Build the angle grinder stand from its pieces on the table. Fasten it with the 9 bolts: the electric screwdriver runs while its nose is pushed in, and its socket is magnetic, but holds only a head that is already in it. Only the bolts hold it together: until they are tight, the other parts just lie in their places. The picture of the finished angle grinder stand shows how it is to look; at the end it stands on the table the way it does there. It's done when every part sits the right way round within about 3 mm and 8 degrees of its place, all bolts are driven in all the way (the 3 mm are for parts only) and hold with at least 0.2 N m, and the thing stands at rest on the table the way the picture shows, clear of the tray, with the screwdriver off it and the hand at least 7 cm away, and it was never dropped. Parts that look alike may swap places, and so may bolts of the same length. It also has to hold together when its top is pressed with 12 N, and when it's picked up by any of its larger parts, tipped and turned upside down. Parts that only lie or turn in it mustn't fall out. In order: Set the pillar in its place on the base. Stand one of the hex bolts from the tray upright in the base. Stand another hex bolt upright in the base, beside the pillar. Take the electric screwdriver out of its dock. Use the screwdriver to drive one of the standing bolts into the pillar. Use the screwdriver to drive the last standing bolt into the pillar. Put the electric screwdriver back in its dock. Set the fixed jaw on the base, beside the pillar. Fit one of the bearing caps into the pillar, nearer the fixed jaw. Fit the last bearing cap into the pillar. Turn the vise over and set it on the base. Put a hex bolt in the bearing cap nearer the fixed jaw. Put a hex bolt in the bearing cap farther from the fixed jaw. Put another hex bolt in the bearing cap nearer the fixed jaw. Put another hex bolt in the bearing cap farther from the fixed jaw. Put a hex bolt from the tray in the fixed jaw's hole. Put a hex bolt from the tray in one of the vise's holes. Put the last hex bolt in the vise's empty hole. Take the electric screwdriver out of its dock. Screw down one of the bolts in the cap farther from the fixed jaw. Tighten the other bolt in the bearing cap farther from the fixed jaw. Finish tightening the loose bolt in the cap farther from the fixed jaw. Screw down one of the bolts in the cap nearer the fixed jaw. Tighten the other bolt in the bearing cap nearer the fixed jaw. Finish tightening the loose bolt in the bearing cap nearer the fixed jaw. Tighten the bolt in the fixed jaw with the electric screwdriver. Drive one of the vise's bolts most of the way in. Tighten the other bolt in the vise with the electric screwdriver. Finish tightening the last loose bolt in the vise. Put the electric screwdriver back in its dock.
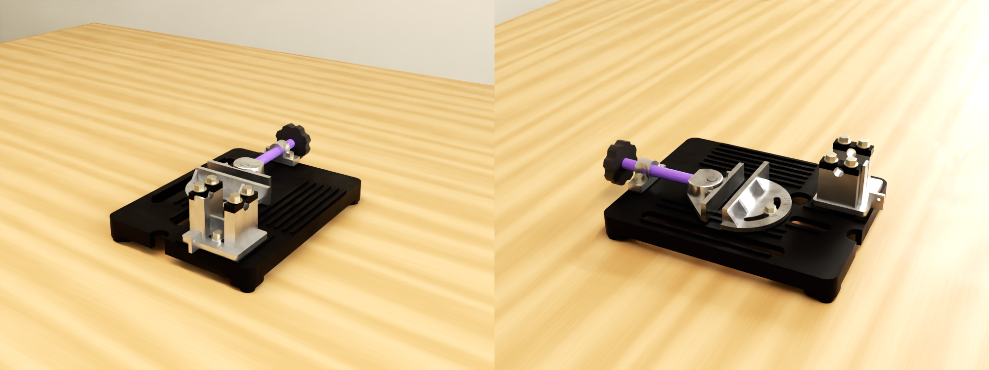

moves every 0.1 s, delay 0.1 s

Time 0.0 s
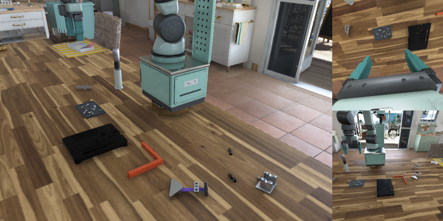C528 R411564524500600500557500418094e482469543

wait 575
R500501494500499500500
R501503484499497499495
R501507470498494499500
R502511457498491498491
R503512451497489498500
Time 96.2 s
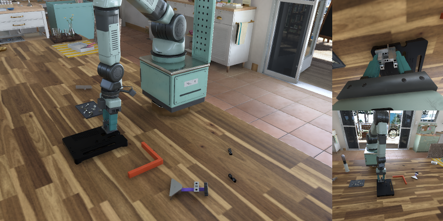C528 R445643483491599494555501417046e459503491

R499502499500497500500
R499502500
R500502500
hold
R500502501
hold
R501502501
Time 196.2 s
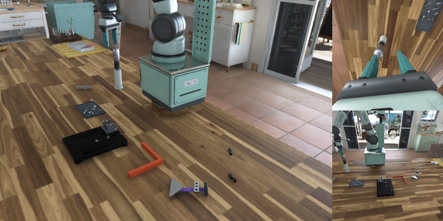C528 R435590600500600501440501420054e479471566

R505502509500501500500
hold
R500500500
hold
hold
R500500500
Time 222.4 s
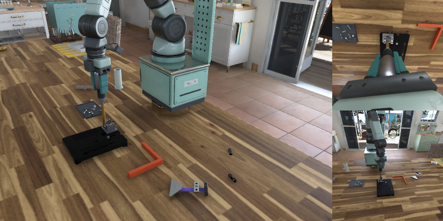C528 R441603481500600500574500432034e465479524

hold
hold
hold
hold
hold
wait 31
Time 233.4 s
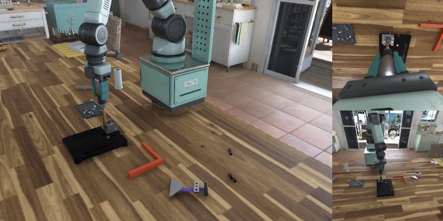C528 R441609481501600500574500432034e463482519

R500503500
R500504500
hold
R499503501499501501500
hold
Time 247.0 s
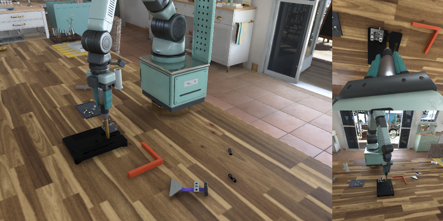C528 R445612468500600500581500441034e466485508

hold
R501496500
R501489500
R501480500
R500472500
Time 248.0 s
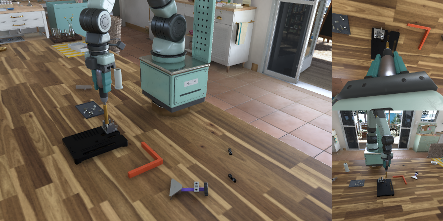C528 R446595469500600500580500441034e474477518

R499498534500506500500
R500503529500505500500
R500507520500504500500
R500511510
R500514503
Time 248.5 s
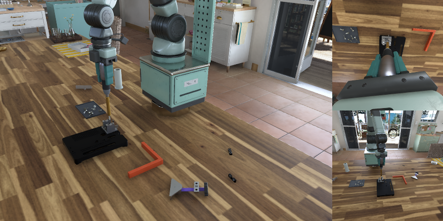C528 R446595483500600500575500434034e477473525

R501516501
R501515501
R500510500
hold
hold
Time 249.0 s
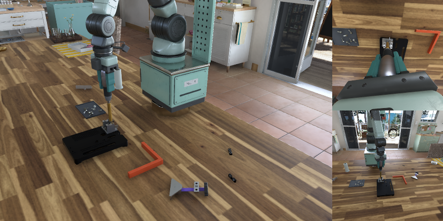C528 R446603484500600500575500433034e473476521

hold
hold
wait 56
R500501500
R500503501
R500504501
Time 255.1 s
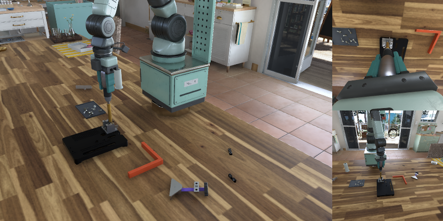C528 R446603484500600500575500433034e472476521

hold
R500501500
R500501500
R500501500
R500501500
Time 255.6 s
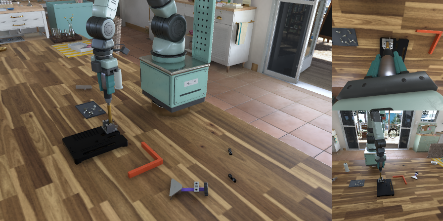C528 R446605484500600500575500433034e471477520

hold
R500500500
R500501500
hold
R500499500
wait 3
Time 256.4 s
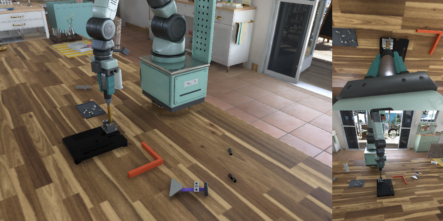C528 R446605484500600500575500433034e471477520

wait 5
R500500500
R499501499
R499503499
R500503499
R501503500
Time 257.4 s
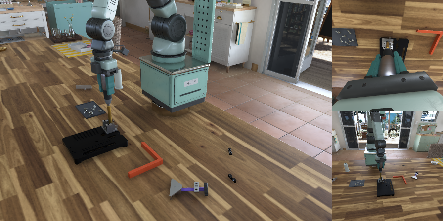C528 R446606484500600500575500433034e471478519

R501502501
hold
R500503501
R499503501
hold
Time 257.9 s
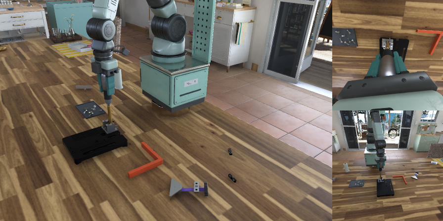C528 R446606484500600500575500434034e471478519

R500502500
hold
hold
R500503500
hold
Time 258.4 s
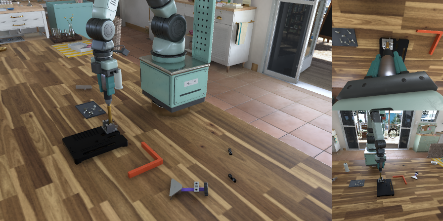C528 R446606484500600500575500433034e471478519

hold
R500502500
hold
hold
R499503499
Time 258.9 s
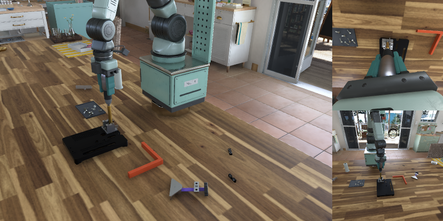C528 R446606484500600500575500434034e471478519

hold
R501503499
R502503500
R501502502
R500503503
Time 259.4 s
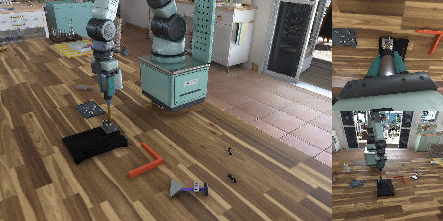C528 R446606484500600500575500434034e471478519

R498503502
hold
R500502499
hold
hold
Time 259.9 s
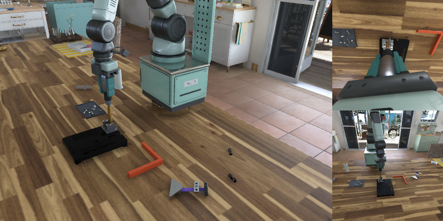C528 R446607484500600500575500433034e470478518

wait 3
Re504499497
hold
hold
R500501500
R500503500
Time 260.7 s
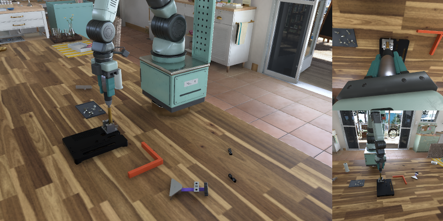C528 R446607484500600500575500433034e471478518

R500504500
R500504499
R499505499
R499504500499500501500
hold
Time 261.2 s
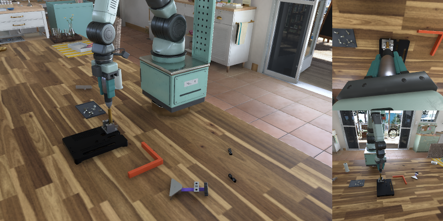C528 R446609484500600501575500434034e470479516

hold
R500503499
R500504499
hold
hold
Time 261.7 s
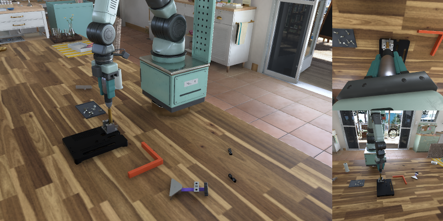C528 R446609484500600500575500433034e470479516

R499503500
hold
R500504500
hold
hold
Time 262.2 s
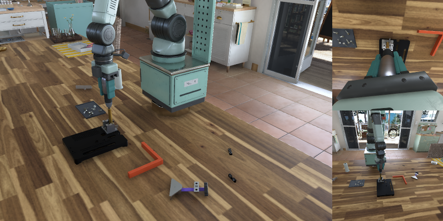C528 R446610484500600500575500433034e470479516

hold
R499504499
hold
hold
hold
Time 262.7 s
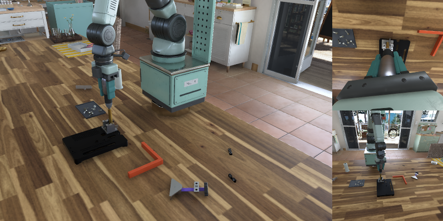C528 R446610484500600500575500433034e469480516

hold
R500504500
hold
hold
hold
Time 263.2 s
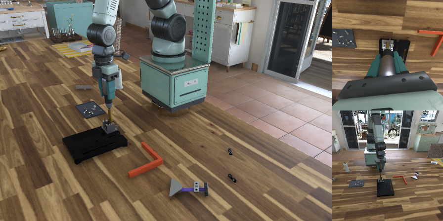C528 R446610484500600500575500433034e469480516

hold
hold
R499504499
hold
hold
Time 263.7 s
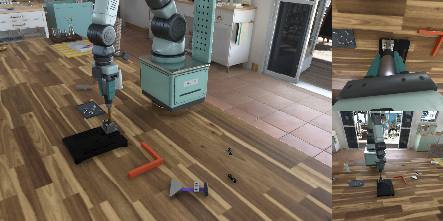C528 R446611484500600500575500433034e469480515

hold
hold
R500504500
hold
hold
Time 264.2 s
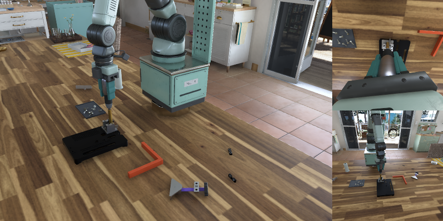C528 R446611484500600500575500433034e469480515

hold
hold
hold
hold
hold
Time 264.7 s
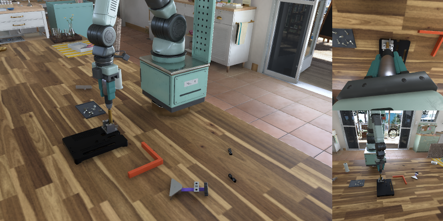C528 R446611484500600500575500433034e469480515

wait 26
R499500500
R500492500e507496503
R500483500
R500473501
R497469504500501500500
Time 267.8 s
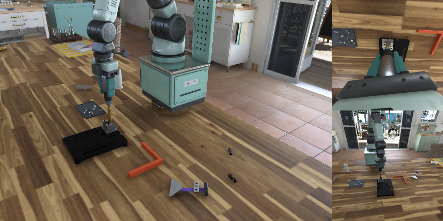C528 R446606484499600499575500433034e472478517

R492474509500504500500
R485482516500507500500
R476489524501511500500
R469491532501515500500
R466492538500517500500
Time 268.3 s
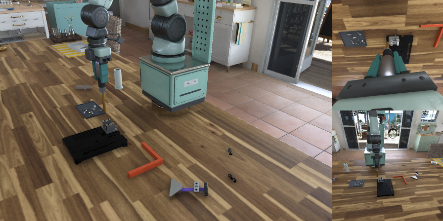C528 R438596493499600500566501424034e476473526

R467492542500518500500
R470493546500518500500
R474493547501517500500
R477494549501518500500
R482495549501518501500
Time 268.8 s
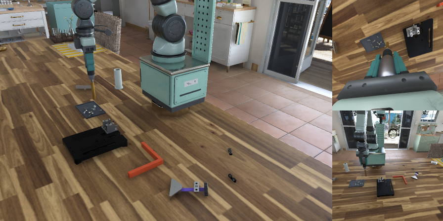C528 R423592516500600500539500408034e474472535

R486495552500518501500
R489495554500518500500
R492495554500518500500
R494494554500518500500
R498492554501518500500
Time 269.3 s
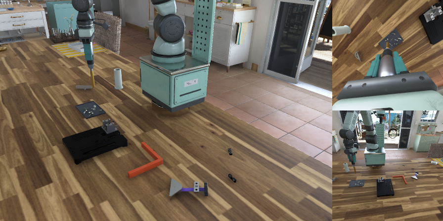C528 R417590546499600500504500400034e473471545

R502491555501518500500
R506492554500517500500
R509492554500518500500
R511492553500518500500
R513493550500518500500
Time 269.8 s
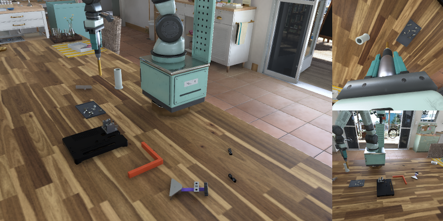C528 R421586572500600500474500403034e475470551

R518493550500518500500
R522493547500517500500
R524493544501517500500
R521494536501514500500
R516495527500511500500
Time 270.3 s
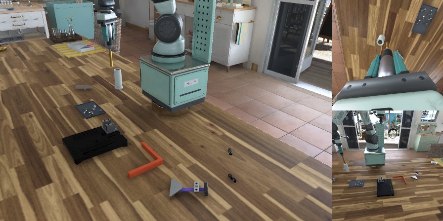C528 R432583596499600501446500416034e478470557

R510496517500507500500
R504498507
hold
hold
hold
hold
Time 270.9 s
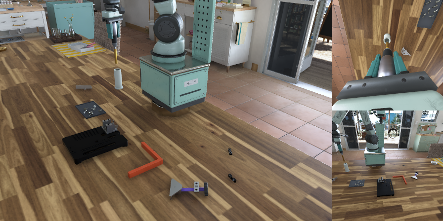C528 R435582602499600501439500421034e480469559

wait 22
R501503501
R502511501
R503517501
R502519500
R501519500
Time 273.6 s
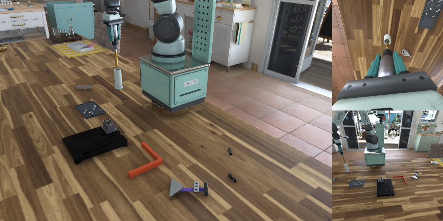C528 R436587603500600501439500421034e475471560

R499519500
R499522501
R500527502
R500533502
R500534502
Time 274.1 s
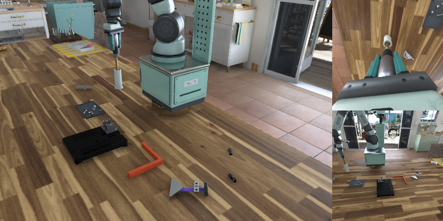C528 R436600603500600501439500421034e465476566

R501531501
R501524500
R500517500
R500513500
R500509500
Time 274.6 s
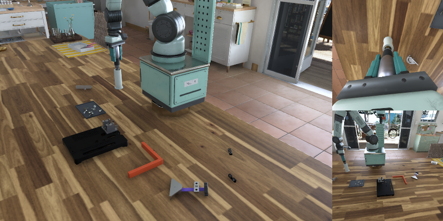C528 R436613603500600501439500421034e458482572

R500509498
R500511498
hold
hold
hold
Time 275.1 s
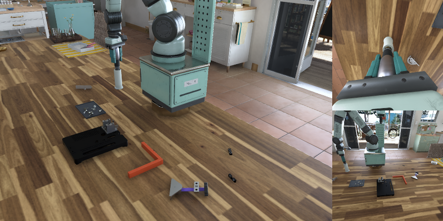C528 R436614604500600502439501421034e456482572

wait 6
R500510498
R499508497
R500507497
R500505496
R501505497
R502505498
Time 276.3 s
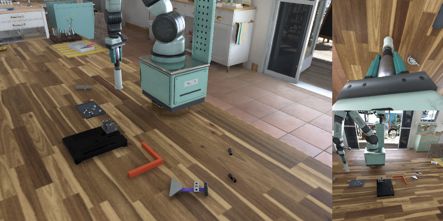C528 R436614603500600503439502421034e456482572

R502504499
R500505500
R499505500
R498507499
R499508498
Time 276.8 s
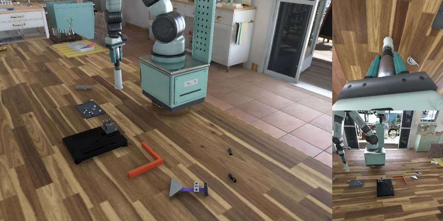C528 R436614604500600501439501421034e456483573

R500510498
R501511498
hold
hold
hold
hold
